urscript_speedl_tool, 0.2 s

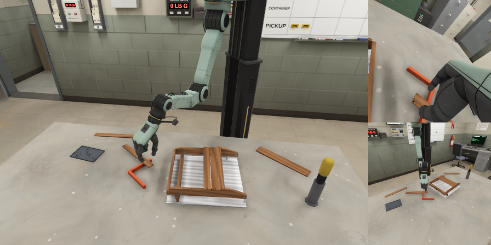R -179 690 818, 0 100 0, -73 0 -68, 25, tips 20 25 148, 20 87 150, 8 52 89, -14 49 79. Base. Camera 768, -1 53 85, 100 1 0

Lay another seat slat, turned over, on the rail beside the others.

speedl(in_tool([0.000, 0.000, 0.000, 0.00, 0.00, 0.00]), a=5)
rq_move(195)
set_thumb([0.000, 0.000, 0.000])
set_index([0.000, 0.000, 0.000])
set_middle([0.000, 0.000, 0.000])
set_ring([0.000, 0.000, 0.000])
set_base([0.000, 0.000, 0.00])
